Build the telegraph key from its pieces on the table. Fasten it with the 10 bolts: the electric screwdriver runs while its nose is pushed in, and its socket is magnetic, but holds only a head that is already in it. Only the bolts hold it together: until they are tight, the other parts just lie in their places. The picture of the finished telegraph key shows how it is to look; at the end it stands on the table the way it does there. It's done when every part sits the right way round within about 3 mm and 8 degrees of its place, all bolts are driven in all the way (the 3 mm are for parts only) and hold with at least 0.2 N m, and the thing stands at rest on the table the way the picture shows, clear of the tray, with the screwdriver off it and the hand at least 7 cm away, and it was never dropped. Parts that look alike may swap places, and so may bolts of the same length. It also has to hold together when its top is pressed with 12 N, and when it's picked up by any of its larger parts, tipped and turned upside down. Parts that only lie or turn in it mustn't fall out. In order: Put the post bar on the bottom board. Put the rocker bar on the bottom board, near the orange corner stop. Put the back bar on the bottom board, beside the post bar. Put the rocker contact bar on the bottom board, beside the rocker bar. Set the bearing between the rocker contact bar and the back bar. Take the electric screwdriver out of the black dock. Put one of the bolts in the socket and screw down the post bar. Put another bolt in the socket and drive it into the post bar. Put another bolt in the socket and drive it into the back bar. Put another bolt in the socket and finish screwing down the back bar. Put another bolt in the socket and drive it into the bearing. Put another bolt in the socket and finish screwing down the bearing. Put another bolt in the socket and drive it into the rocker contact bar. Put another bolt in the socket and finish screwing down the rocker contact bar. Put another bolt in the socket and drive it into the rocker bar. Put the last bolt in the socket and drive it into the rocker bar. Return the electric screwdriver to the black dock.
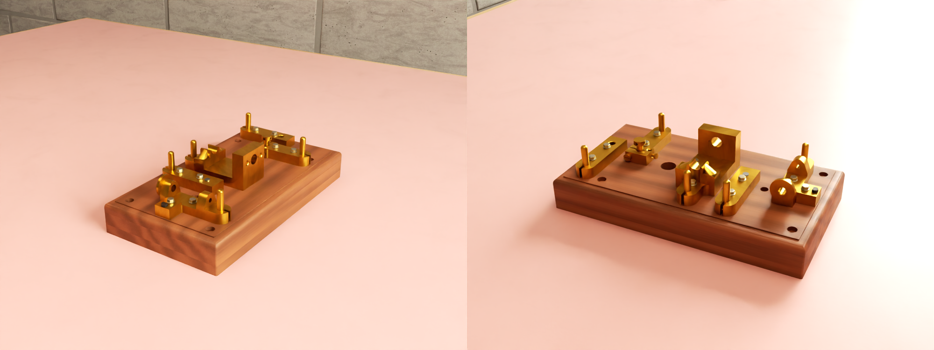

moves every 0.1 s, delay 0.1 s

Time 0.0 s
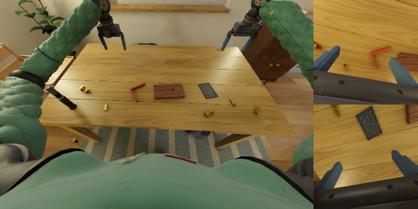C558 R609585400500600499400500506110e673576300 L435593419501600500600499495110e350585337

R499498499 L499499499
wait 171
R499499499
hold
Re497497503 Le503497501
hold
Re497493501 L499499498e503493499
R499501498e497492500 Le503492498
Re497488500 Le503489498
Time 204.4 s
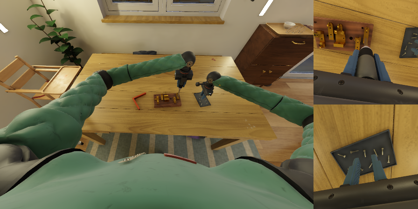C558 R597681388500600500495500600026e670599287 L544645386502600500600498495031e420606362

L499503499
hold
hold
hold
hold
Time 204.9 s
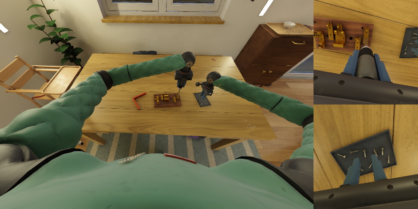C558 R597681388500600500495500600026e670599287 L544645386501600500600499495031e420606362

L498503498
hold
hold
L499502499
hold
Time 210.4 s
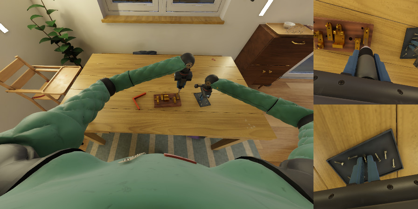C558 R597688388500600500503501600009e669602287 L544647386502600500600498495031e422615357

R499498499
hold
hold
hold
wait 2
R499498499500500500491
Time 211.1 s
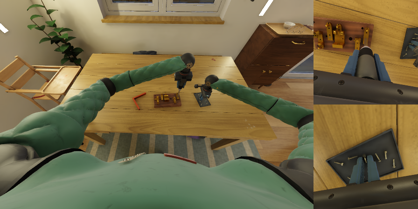C558 R597688388500600500503500600009e669602287 L544647386502600500600498495031e422615357

hold
hold
hold
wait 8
R500496499 L498502499
R500489499 L498499499e503493504
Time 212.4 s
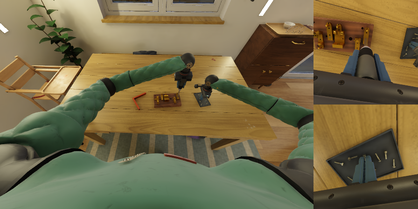C558 R597688388500600499503501600002e669602287 L544647386502600500600498495031e422615357

R497482497500500502500 L499495499e502487508
R490476491500500506500 L499491499e502484509
R482473483501501511500 L499484498501500500500e501484509
R473469473501501518500 L498470495501500498500
R467470466501501523500 L496465488500500492500e486487504
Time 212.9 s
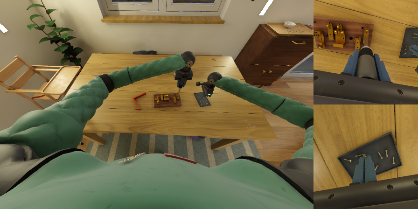C558 R592677382488599501504500600002e674597280 L544642385502600500600498495031e420608360

R464473463501501526500 L491472476499500479500
R462477462500501527500 L485479466498500468500
R461480463500501526500 L479485460498500463500e433546453
R465482469501501523500 L480487461498500463500
R475486482501500514500 L487493465499500468500
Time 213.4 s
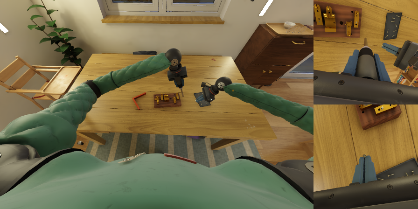C558 R573665364446584503506500600002e681593264 L538630371547588498588453496031e391622344

R485490493500500507500 L497498474499500475500
L505505486499500486500
L508507495
L505504498
hold
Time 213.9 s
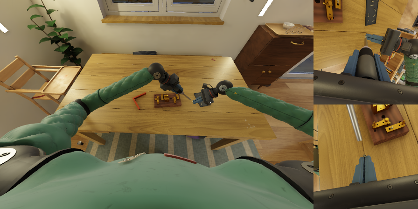C558 R568662362438578503506500600002e681594264 L538631362571570496570429497031e384633332

hold
hold
hold
hold
hold
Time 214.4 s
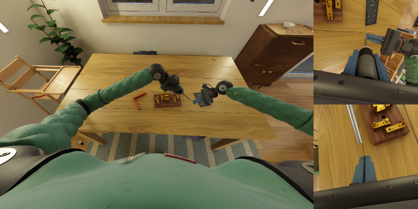C558 R568662362438578503506500600002e681594264 L538631362571570497570429497031e384633332

R499498499
hold
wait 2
L499498499
hold
hold
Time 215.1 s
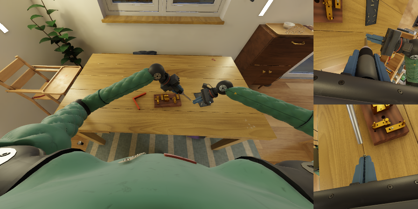C558 R568662362438578503506500600002e681594264 L538631362571570497570429497031e384633332

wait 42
L500499499
L501501499
L503503498
L505504498
L506505498
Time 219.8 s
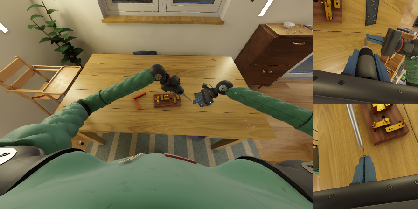C558 R568662362438578503506500600002e681594264 L540633362571570496570429497031e386634332

L505505499
L504503499
L503502499
L503502499
L502502498
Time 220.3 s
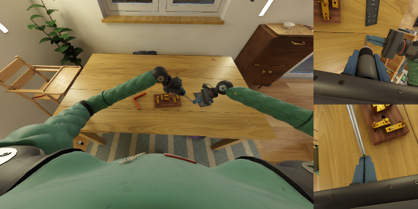C558 R568662362438578503506500600002e681594264 L543636362571570496570429497031e388636331

L502502498
L503504499
L504504499
L504504499
hold
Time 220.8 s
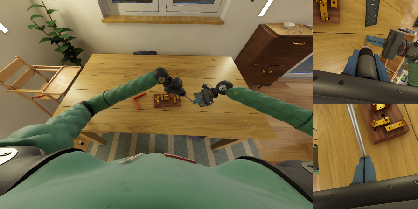C558 R568662362439579503506500600002e681594264 L544637362571570496570429497030e389637331

hold
hold
L499500499
L499499499
L499498499
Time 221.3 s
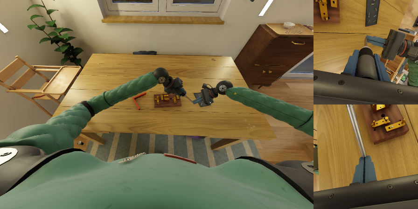C558 R568662362438579503506500600000e681594264 L544637362571570496570429497031e389636331

hold
hold
hold
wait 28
R498498499501500500514
R498498499501500500511 L499499498
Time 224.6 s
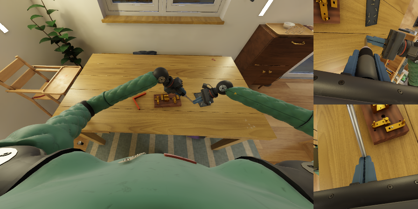C558 R568662362438579504506500600002e681594264 L544637362571571496570429497031e389636331

R497497499500500501500
L499498499
hold
hold
hold
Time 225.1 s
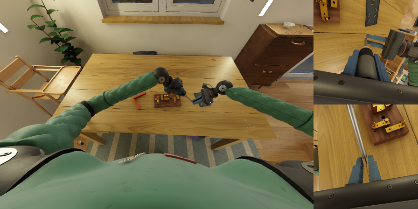C558 R567662362438578504506500600013e681594264 L544637362571570497570429497031e389636331

hold
hold
hold
hold
hold
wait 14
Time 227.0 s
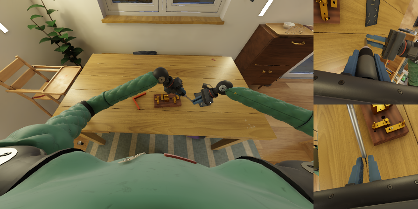C558 R568662362438578504506500600013e681594264 L544637362571570497570429497031e389636331

hold
hold
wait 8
R503495499 L495495499
R507490499500499499505 L491491499500500501500
R512489501500492497500 L490488508500500507500
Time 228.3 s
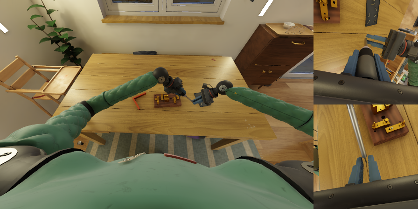C558 R569660361438578503505500600018e682592263 L542636362570571497571430497031e387635331

R517491504500483493500 L492489521501500515500
R520501510502472488500 L499493534501500524500
R521511514504464485500 L505498541501500530500
R520516517506460485500 L508497544501500532500e556447554
R520515518508458485504 L507495544502500533500
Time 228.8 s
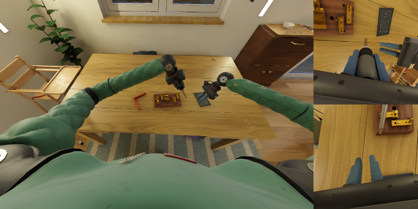C558 R579663367460590481454499589018e677595276 L543634380533594498594467496031e405615354

R519514518511458485500 L504496535502500528500
R518513518513458487507 L502501523502500520500
R517513519515458489500e491499521 L499506513502500511500
R517514521516458491500 L498509505501500505500
R515517520515462494500 L498507501
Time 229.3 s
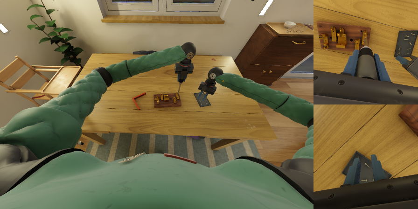C558 R588670376492599485407499538025e672595287 L544637391501600500600499495031e421602363

R512520517513468497500 L499502499
R507520510509480499500 L500499499
R503518504505490500504
R500510500
R499502499
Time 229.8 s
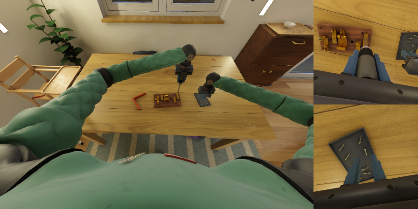C558 R593681382499600500400499498025e672597286 L544639392501600500600499495031e421603363

hold
hold
hold
hold
R499498499500500499503
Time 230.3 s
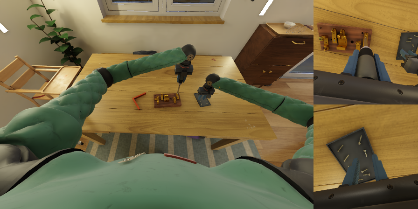C558 R593681382499600500400499498029e672597286 L544639392501600500600499495031e421603363

hold
R499498499500500500500
R499498499500500500495
hold
hold
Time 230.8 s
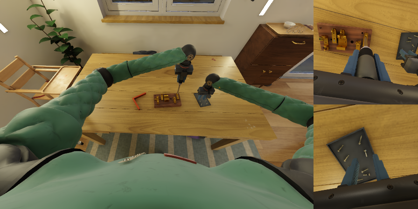C558 R593681382500600500400500498028e672597286 L544639392501600500600499495031e421603363

hold
hold
hold
hold
hold
hold
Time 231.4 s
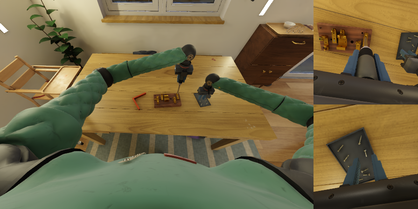C558 R593681382500600500400500498026e672597286 L544639392501600500600499495031e421603363

hold
hold
hold
hold
hold
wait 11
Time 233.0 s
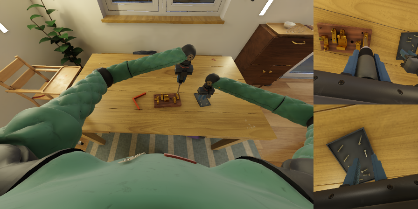C558 R593681382500600500400500498026e672597286 L544639392501600500600499495031e421603363

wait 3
L499498499
L499500499
L499502499
L499503499
L499503499
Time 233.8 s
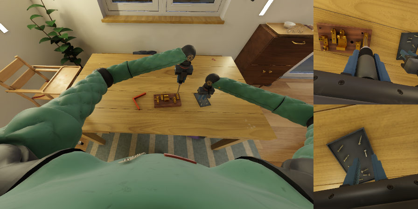C558 R593681382500600500400500498026e672597286 L544640392501600500600499495031e421603363

L499503499
L499503499
L499504499
L499505499
L499505499
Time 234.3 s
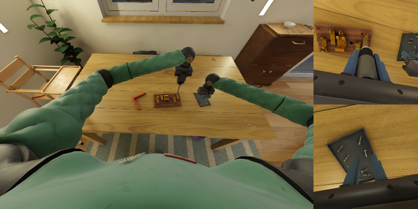C558 R593681382500600500400500498026e672597286 L544643392501600500600499495031e421605362

L499503499
hold
hold
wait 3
L498498499
L498499499
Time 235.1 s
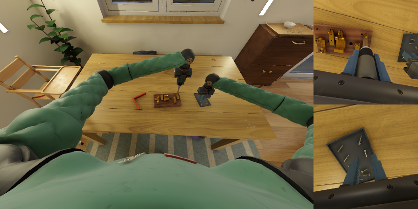C558 R593681382500600500400500498026e672597286 L544645392501600500600499495031e421605362

L497499498
hold
hold
L500500499
L501499498
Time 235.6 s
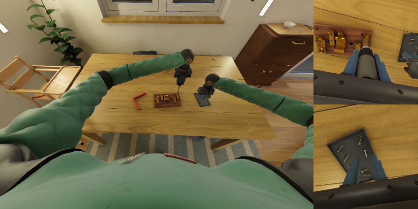C558 R593681382500600500400500498026e672597286 L544645392502600501600498495031e421606362

L501499499
L501500500
L500500500
L498499500
hold
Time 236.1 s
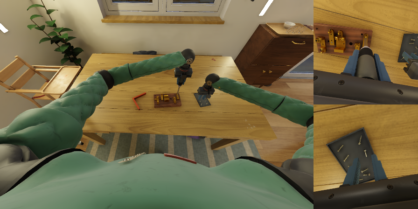C558 R593681382500600500400500498026e672597286 L544645392501600500600499495031e422605362

L497500499
L498500498
L499500498
L500499499500500501500
hold
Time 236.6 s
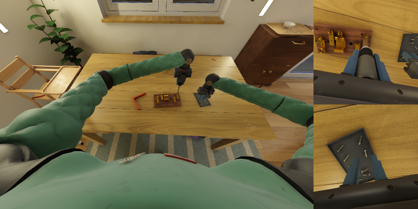C558 R593681382500600500400500498026e672597286 L544645392501600501600499495031e421606362

hold
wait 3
L499501499
L499502499
hold
L499501498
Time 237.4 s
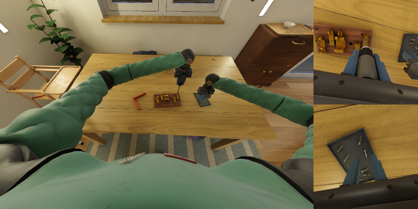C558 R593681382500600500400500498026e672597286 L544645392501600500600499495031e422606362

L498502498
hold
L499502499
L499502499
hold
